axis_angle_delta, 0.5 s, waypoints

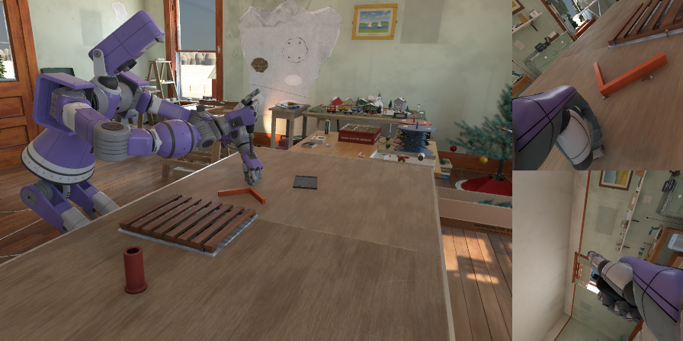R 680 -23 1111, 31 85 42, 91 -39 12, 0, tips 66 95 79, 21 34 77, 5 29 64, -11 28 61. L 647 85 759, 2 -3 -100, -67 74 -4, 0, tips 18 -40 106, 19 -52 108, 6 -44 66, -10 -41 58. Base. Camera 903 -1244 1237, -17 94 -29, 98 18 2

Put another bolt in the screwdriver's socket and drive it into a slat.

right position: 0.0 0.0 0.1; rotation: -0.99 0.12 -0.01 0.2; thumb: -0.2 0.1 0.0; index: 0.0 0.0 -0.4; middle: 0.0 0.2 -0.3; ring: 0.0 0.1 -0.2
left position: 0.0 -0.1 1.8; rotation: -0.43 -0.90 0.10 0.1; thumb: 0.1 -0.5 -0.3; index: 0.1 0.5 -0.3; middle: 0.0 -0.1 -0.4; ring: 0.0 -0.1 -0.2
base: 0.0 0.0 0.0
